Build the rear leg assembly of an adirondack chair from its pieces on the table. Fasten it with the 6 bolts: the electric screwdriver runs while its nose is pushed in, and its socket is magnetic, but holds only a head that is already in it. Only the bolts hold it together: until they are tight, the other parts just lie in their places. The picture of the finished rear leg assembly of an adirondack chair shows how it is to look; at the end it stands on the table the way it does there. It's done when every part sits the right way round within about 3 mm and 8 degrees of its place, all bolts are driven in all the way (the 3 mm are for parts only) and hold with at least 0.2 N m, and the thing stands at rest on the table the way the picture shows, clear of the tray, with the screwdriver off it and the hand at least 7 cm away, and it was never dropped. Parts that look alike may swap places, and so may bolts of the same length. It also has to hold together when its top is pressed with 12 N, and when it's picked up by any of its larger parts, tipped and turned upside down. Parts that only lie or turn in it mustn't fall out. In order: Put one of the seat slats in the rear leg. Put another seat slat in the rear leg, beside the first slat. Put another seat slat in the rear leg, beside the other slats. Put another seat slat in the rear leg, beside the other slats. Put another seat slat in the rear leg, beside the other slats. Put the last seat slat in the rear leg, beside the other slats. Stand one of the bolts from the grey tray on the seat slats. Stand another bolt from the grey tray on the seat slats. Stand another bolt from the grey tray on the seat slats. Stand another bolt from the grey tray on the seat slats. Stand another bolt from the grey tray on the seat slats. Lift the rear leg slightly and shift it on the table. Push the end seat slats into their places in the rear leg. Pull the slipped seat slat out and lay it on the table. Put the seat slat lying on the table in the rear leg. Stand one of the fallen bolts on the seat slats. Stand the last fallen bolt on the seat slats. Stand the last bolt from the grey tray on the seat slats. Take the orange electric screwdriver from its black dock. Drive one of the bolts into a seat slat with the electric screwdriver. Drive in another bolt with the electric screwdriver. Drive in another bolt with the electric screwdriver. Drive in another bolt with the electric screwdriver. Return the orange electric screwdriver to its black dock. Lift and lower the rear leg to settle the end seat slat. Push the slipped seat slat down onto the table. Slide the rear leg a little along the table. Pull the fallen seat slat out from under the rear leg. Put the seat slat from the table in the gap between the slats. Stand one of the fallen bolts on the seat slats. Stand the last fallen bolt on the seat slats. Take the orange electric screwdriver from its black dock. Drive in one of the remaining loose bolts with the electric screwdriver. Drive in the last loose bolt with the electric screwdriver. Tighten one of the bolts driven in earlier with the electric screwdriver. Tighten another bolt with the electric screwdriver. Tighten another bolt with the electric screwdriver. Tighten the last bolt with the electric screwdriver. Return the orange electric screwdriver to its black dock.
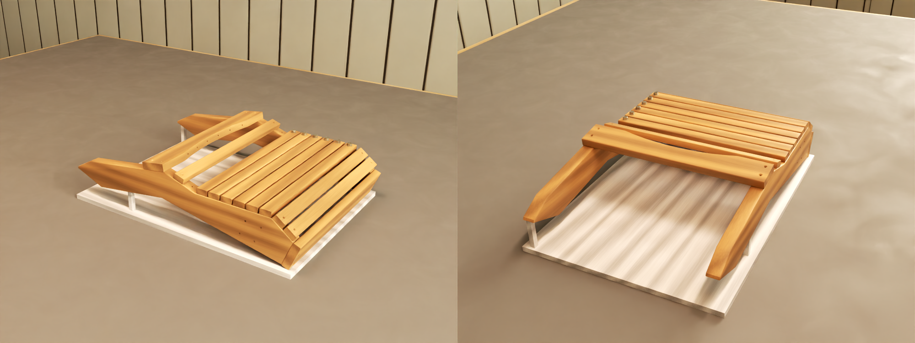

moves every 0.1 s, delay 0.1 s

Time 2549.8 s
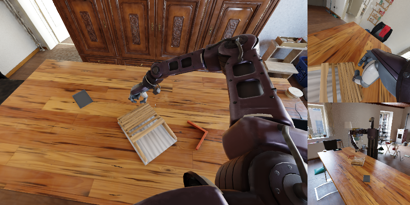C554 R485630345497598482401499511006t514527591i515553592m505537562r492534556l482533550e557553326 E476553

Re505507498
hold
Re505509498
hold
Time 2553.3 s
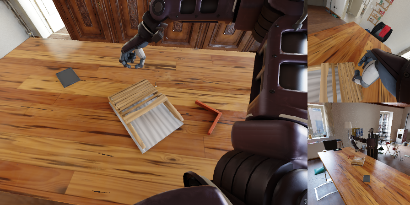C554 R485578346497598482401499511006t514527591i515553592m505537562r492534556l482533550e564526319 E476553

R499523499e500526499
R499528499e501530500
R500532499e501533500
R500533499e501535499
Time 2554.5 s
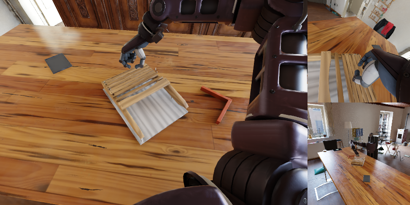C554 R485578345497598482401499511006t514527591i515553592m505537562r492534556l482533550e564527319 E476553

hold
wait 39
R500500500
R502500504500502500500
R506501510500504500500
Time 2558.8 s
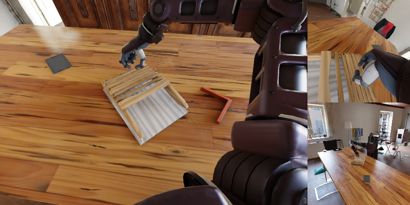C554 R485579346497598482401499510006t514527591i515553592m505537562r492534556l482533550e564527319 E476553

R511501516500506500500
R515502522500508500500
R517502526499510500500
R518502528499511500500
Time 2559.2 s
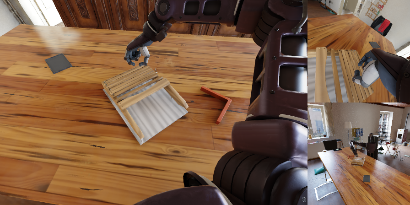C554 R489579352496598482402499518006t514527591i515553592m505537562r492534556l482533550e566529319 E476553

R519503528499511500500
R520503528500511500500
R520504528500511500500
R520504528500511500500
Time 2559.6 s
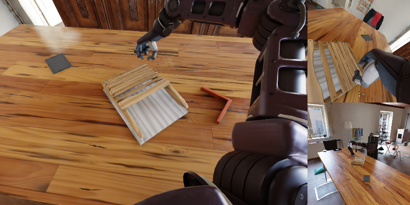C554 R496581363493598481405499532006t514527591i515553592m505537562r492534556l482533550e567532319 E476553

R519504527500510500500
R519504527500510500500
R517504526500510500500
R515503522500508500500
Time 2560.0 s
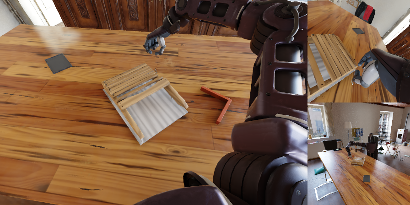C554 R504583374490598481411499545006t514527591i515553592m505537562r492534556l482533550e567535320 E476553

R510501515500506500500
R505500507
R501499502
R500499500501500500500
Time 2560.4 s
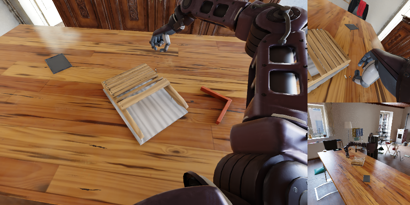C554 R508584380488598482415499553006t514527591i515553592m505537562r492534556l482533550e566536321 E476553

hold
hold
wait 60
Re502506500
Re504513501
